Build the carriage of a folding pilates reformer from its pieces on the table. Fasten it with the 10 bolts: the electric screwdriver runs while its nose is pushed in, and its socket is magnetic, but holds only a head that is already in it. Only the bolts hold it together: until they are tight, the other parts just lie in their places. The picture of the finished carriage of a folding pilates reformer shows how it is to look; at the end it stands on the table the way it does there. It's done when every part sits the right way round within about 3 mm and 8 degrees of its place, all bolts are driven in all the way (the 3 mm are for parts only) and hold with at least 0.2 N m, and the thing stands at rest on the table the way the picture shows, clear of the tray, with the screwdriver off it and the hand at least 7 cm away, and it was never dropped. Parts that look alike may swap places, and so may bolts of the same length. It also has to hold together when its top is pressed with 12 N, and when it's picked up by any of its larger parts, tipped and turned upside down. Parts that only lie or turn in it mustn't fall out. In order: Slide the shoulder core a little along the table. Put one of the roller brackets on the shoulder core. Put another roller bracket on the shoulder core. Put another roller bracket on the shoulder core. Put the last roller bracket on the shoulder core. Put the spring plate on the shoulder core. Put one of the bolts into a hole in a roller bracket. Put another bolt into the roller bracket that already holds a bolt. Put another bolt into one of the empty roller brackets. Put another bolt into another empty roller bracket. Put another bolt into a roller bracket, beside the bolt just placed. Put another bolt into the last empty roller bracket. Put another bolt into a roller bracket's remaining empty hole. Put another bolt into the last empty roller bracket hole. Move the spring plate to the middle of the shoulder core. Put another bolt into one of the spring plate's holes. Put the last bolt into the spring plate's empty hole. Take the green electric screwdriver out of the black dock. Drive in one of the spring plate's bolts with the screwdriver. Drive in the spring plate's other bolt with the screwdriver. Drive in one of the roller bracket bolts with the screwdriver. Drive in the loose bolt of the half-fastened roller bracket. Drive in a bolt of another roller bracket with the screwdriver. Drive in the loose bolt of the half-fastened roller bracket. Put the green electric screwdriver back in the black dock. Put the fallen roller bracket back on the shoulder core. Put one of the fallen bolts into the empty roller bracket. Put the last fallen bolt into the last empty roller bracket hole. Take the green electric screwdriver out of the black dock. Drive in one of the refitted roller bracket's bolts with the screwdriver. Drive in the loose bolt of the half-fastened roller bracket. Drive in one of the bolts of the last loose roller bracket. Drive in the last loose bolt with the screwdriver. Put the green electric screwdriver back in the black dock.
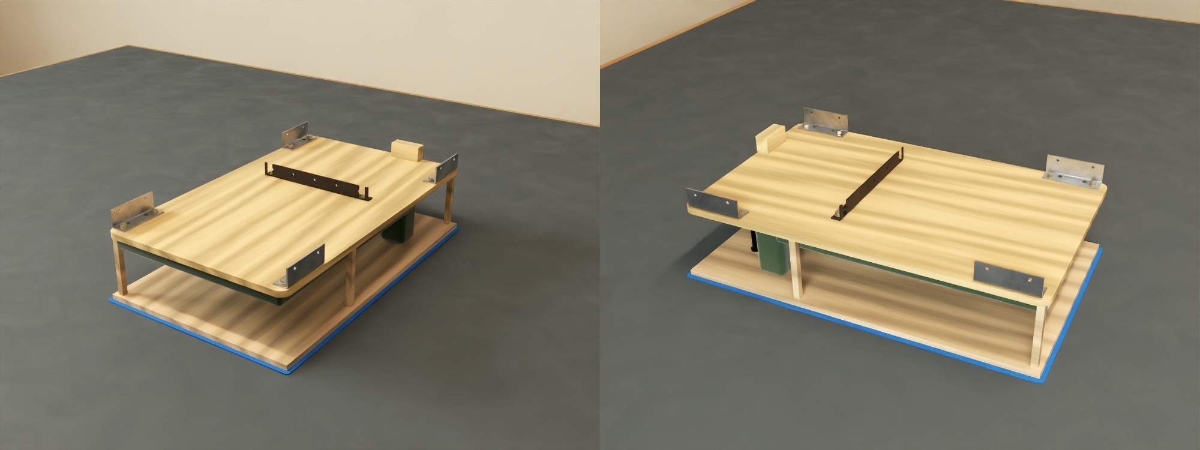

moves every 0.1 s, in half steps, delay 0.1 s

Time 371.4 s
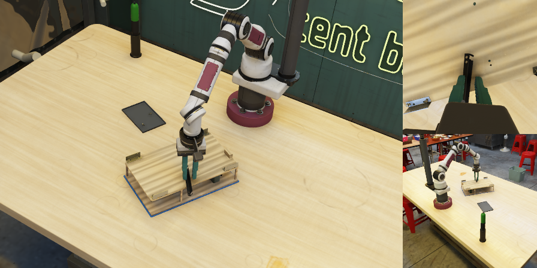C541 R508801550501600501599499511017

R502504501
hold
R498502499
R498502499500500500483
R500500500
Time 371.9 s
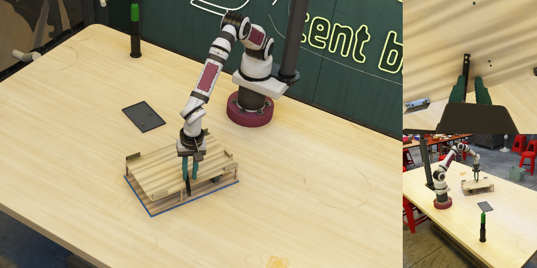C541 R508802550501600501599499511017

hold
hold
hold
hold
hold
hold
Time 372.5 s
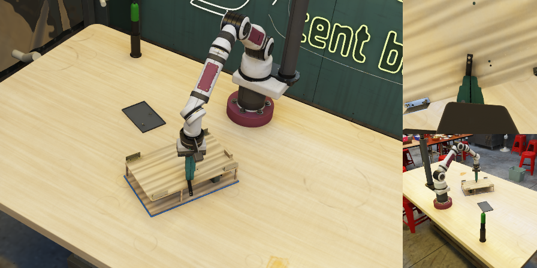C541 R508802550501600501599499511000

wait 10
R500498500
R500496500
R500490500
R500484500
R499482502500496500500
R499482502500488500500
R500482506500472500500
